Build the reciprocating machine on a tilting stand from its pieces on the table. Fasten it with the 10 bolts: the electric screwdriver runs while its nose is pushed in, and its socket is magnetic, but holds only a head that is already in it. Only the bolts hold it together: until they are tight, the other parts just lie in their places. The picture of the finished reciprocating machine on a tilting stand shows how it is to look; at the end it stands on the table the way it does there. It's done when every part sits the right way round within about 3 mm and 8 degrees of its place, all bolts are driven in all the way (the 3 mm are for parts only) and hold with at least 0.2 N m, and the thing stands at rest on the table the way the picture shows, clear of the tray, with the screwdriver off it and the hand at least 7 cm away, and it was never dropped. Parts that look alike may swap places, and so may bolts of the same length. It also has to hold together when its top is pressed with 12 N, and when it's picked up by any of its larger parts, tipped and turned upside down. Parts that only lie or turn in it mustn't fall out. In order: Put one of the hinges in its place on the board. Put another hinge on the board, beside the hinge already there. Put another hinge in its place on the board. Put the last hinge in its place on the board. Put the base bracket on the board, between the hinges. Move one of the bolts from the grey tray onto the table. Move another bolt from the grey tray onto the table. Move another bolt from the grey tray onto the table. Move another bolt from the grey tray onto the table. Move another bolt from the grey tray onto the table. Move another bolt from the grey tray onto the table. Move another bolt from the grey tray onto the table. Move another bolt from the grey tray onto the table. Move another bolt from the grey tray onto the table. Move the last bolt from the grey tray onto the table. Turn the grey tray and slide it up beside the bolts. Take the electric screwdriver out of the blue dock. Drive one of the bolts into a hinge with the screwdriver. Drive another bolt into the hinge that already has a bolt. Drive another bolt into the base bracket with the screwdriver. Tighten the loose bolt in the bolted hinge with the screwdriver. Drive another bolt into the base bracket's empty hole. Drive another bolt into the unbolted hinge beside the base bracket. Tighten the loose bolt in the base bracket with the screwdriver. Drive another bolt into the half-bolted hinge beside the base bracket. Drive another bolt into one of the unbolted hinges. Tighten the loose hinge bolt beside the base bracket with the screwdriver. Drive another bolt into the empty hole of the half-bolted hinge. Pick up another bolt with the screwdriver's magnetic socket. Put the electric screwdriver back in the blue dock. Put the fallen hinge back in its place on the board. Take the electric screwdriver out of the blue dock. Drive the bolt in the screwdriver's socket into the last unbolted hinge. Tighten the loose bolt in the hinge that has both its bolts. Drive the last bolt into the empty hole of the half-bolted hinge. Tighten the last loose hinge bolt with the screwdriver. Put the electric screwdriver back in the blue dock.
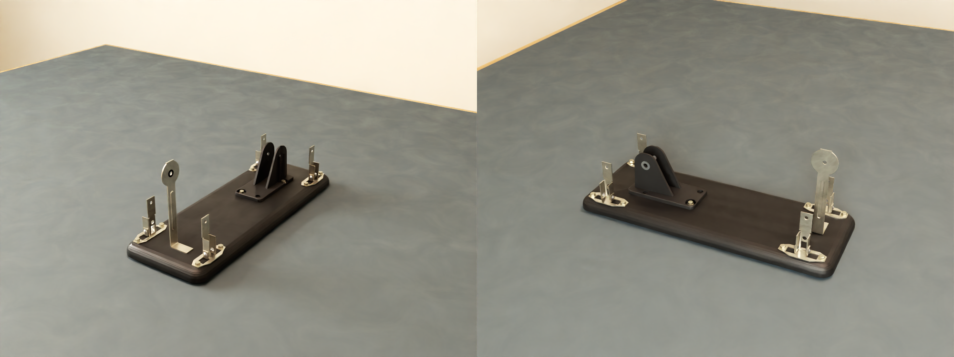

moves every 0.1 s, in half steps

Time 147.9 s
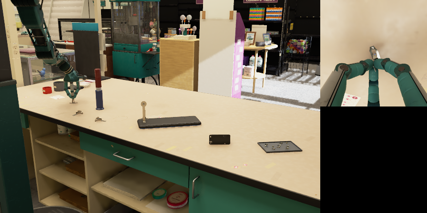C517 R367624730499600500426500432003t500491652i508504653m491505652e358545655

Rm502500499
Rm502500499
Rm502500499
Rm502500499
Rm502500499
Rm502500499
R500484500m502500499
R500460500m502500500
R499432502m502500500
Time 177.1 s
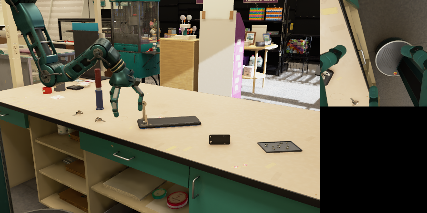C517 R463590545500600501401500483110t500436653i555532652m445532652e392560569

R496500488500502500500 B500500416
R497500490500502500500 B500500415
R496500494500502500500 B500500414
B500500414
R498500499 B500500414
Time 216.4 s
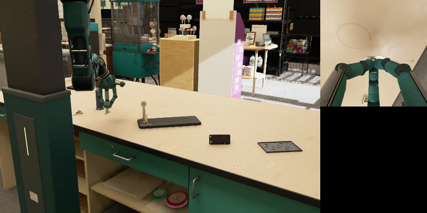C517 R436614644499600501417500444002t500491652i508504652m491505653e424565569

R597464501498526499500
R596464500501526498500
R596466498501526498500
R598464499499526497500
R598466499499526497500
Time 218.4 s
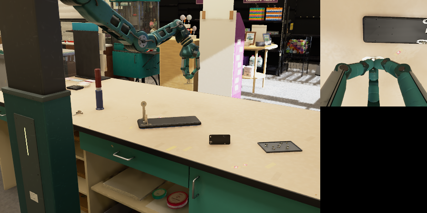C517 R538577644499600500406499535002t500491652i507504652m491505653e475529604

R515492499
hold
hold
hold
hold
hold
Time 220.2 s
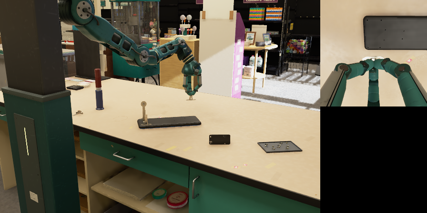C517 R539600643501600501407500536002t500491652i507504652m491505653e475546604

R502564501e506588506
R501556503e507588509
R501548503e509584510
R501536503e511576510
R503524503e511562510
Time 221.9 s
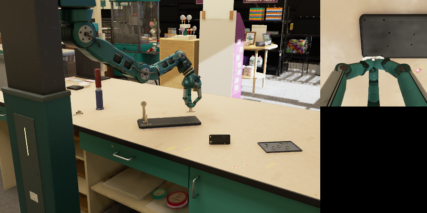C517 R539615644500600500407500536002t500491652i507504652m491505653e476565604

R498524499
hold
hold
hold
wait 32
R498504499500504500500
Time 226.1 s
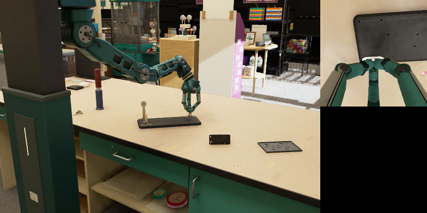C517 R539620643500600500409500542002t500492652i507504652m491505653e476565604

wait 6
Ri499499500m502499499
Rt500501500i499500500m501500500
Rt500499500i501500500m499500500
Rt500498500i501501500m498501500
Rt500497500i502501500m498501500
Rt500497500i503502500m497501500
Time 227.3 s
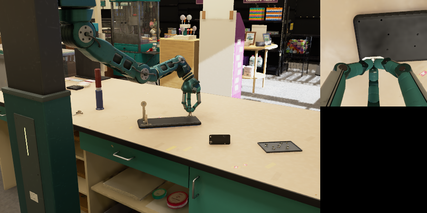C517 R539620643500600500409500542005t500490652i509505653m490506653e476565604

Rt500493500i507504500m494503500
Rt500492500i507504500m494503500
hold
hold
hold
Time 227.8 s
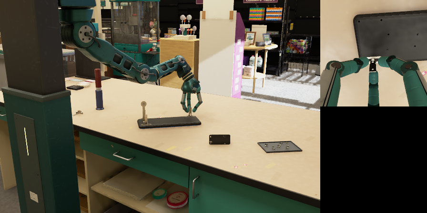C517 R539620643500600500409500542022t500481652i516509653m483510653e476565604

hold
R500494500
R500480500
R500468500
R500466500
R500472500
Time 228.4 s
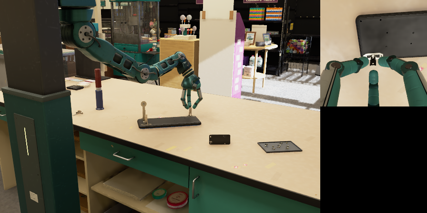C517 R539615643500600501409500542022t500481652i516509653m483510653e476565605

R500484500
hold
hold
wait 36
R498500499t500498501i502501500m498501500
R480498503500496500500
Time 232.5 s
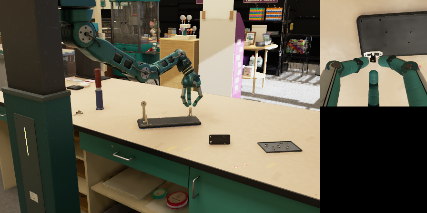C517 R539613643500600500409500542022t500480652i517510653m483510653e476564605

R459496509500490500500t500498500i502501500
R433496516500484500500
R412498520500478500500
R398500523499476502500
R396502525497476501500
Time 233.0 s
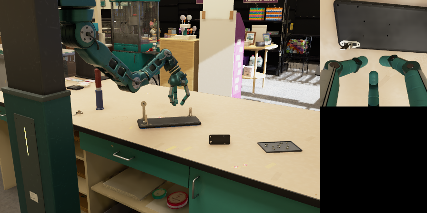C517 R520612647500600501404500527026t500478652i518511653m482511653e464576603

R396500525497474501500
R396500525499474502500
R396500525499474502500
R396502525500476500500
R398500523500476500500
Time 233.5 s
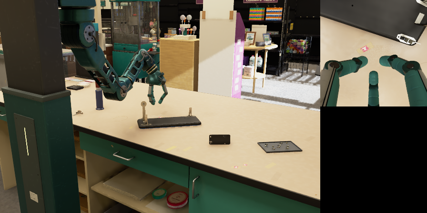C517 R492612654501600500400501504026t500478652i518511653m482511653e448585602

R398500523499474502500
R396500525499474502500
R396500525501476503500
R396502525499476502500
R396500525499474502500
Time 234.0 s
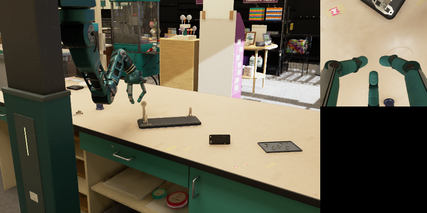C517 R464612660500600500402500481026t500478652i518511653m482511653e435589602

R396500525499474502500
R396500525500476500500
R398498525500476500500
R398498525501474503500
R396500525501474503500
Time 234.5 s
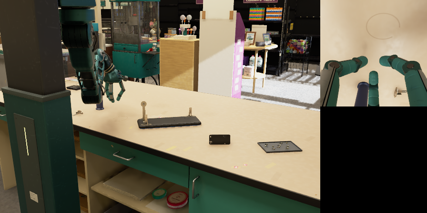C517 R436612667500600500409500458026t500478652i518511653m482511653e422589603

R396500525499476502500
R398500525500476500500
R398500523502474501500
R396500523501474503500
R396502523499476502500
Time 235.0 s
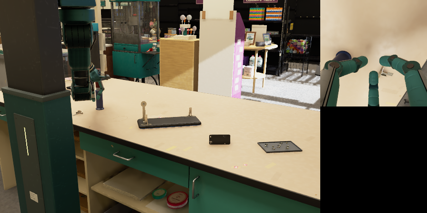C517 R411612672500600500420500440026t500478652i518511653m482511653e410585606

R405508522500478500500
R419516518502480501500
R452526510501488503500
R483534505
R500526500
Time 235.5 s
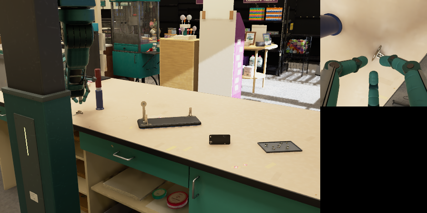C517 R391617677500600500431500428026t500478652i518511653m482511653e402582607

hold
hold
hold
R502500501
R502500501
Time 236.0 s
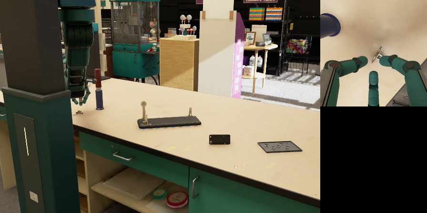C517 R391619677499600500431499428026t500478652i518511653m482511653e403583607

hold
hold
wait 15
R500504500500498500500
R501516498500492500500
R503528497500488500500
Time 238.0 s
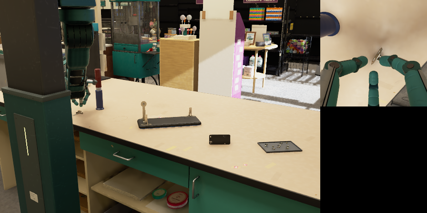C517 R391621676499600500434499425026t500478652i518511653m482511653e403583606

R503534497501486498500
R503534497501488498500
R501528498500492500500
R500518500
R500510500
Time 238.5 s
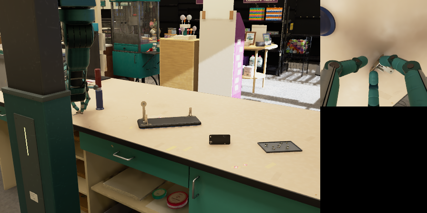C517 R392627676500600500439500420026t500478652i519511653m482510653e405586603

R503508499
R506508502m499501500
R507508505
R506508506i501500500
R504508506
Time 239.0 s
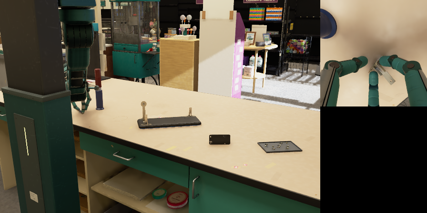C517 R393629677500600500439500421027t500479652i519511653m481511652e405586604

R504504506
R505502504
R504502506
R504504506
R504504506
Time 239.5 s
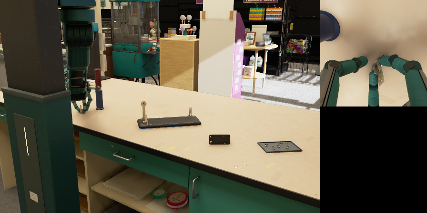C517 R394630679500600500439500421027t500479652i519511653m481511652e405585604

R503506503
R503506503
R503506503
hold
hold
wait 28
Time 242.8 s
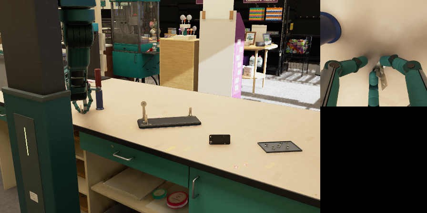C517 R394631680500600500439500421027t500479652i519511653m481511652e406585605

R500482500
R500458500
R502428501501502503500
R503408499501504504500
R503418499505518517500
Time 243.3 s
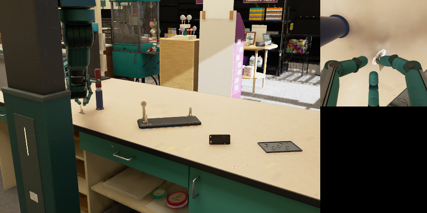C517 R395620680499600501438500421027t500479652i519511653m481511652e405583607

R501448496510534533500
R502480494512546543500
R504496495511550546500
R504504495511550546500
R501506496509550546500
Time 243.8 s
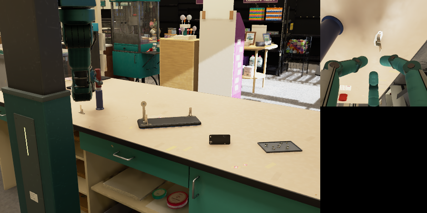C517 R394610679466592519416479450027t500479652i519511653m481511652e412587604

R500506494507552545500
R500504494505554544500
R500506494504554542500
R499506496504554542500
R499506496502554543500
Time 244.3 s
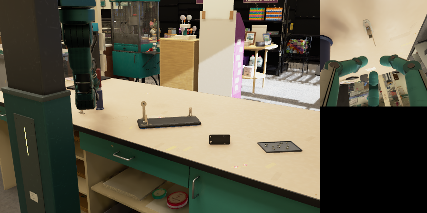C517 R393611678449574543415449487027t500479652i519511653m481511652e418594595

R499504496500556542500
R498504495496556541500
R495506496496556541500
R495506496494556540500
R497504497492558540500
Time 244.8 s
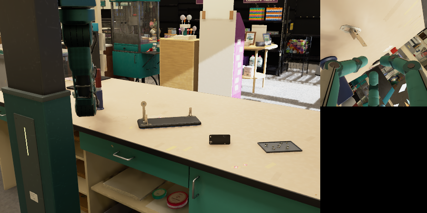C517 R393612678454555570449419530027t500479652i519511653m481511652e419598585

R497502497489558538500
R497504497489556538500
R497504497487556538500
R497502497483558536500
R496500499481558536500
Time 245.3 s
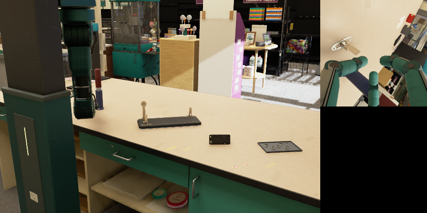C517 R392613677478552582502416554027t500479652i519511653m481511652e418599582

R494502498481556536500
R496502499480556533500
R496500499476556532500
R498498499473556533500
R498498499472556532500
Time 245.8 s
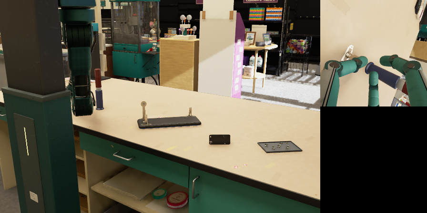C517 R392613677502566575555436554027t500479652i519511653m481511652e415597588

R497500501470554532500
R497500501468554531500
R500500500466554530500
R500500500465552528500
R499502502463550527500
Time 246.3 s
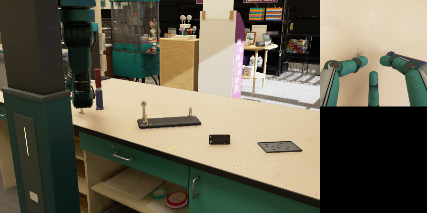C517 R392614676512585550588467534027t500479652i519511653m481511652e414591599

R499502504460550528500
R499504502459550526500
R499504502458546523500
R500504500463538521500
R500502500473530516500
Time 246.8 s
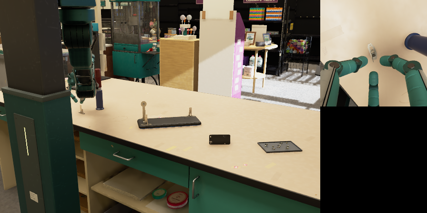C517 R391615675504600507600497495027t500479652i519511653m481511652e416583610

R500500500484518509500
hold
R502500501
hold
hold
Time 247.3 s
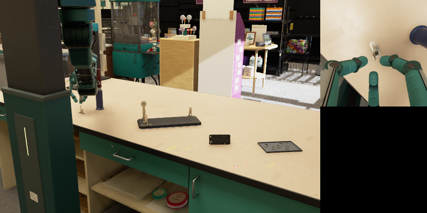C517 R391616675500600500599500487027t500479652i519511653m481511652e417581612

hold
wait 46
R500500500500502500500
R500516500500506500500
R500534500500512500500
R500542500500512500500
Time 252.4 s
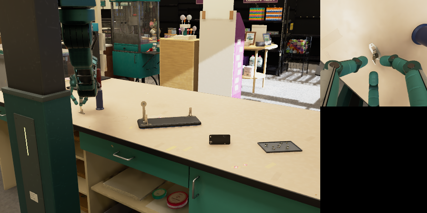C517 R391620675500600500598500482027t500479652i519511653m481511652e417583610

R500538500500510500500
R500526500
hold
hold
Rt500501500i498499500m501499500
Rt500505500i496497500m504498500
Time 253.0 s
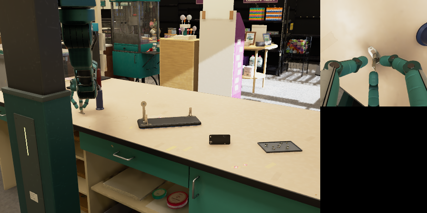C517 R391625675500600500598500479026t500479652i518511653m481511652e417584608

hold
Rt500505500i495497500m504497500
Rt500505500i495497500m504497500
Rt500505500i495497500m504497500
Rt500505500i495497500m505497500
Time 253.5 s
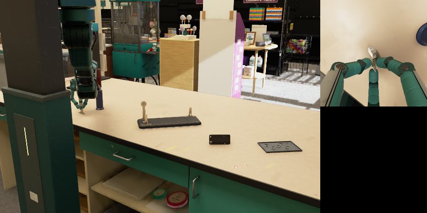C517 R391625675500600500598500479012t500487652i512507653m487508653e417584608

Rt500505500i495497500m505497500
Rt500505500i495497500m505497500
Rt500505500i495497500m505497500
Rt500501500i498499499m501499499
Rt500501498i496498497m503498497
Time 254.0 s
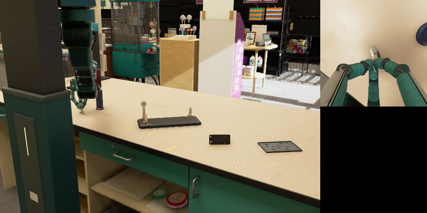C517 R391624675500600500598500479002t500492653i508505654m491505654e417584608

Rt500501498
hold
Rm502499499
hold
hold
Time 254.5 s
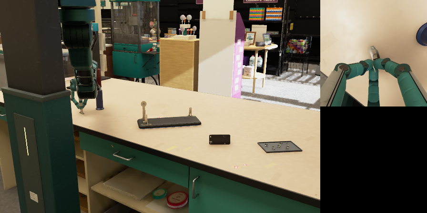C517 R391625675500600500598500479002t500491652i508505653m492505652e417584608

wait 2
R500498500
R500490500
R500478500e500480500
R500468500e501464498
R500458500e501454498
